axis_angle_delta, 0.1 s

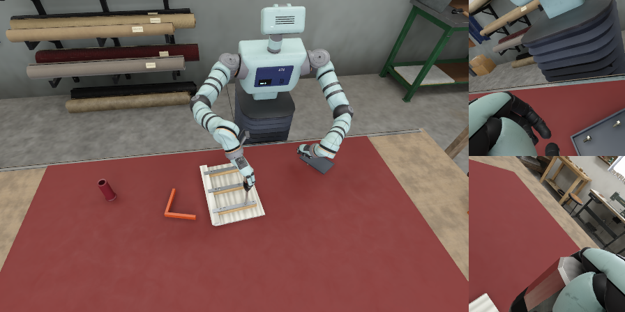R 707 -230 215, -6 14 -99, 94 34 -1, 26, tips 13 20 104, 18 59 105, 4 59 105. L 482 99 54, -20 19 -96, 70 71 0, 2, tips 15 -29 90, 15 -50 92, 6 -37 62. Base. Camera 1255 -362 981, -66 10 -75, 13 99 1

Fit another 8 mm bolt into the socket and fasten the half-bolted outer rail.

right position: -0.3 0.0 -0.4; rotation: 0.46 0.87 0.17 0.2; gripper: 1.1; thumb: 0.3 2.2 -0.7; index: -0.1 -2.0 -0.6; middle: 0.0 -0.4 -0.1
left position: 0.0 0.0 0.0; gripper: 0.2; thumb: 0.0 0.0 0.0; index: 0.1 0.1 0.0; middle: 0.0 0.0 0.0
base: 0.0 0.0 0.0
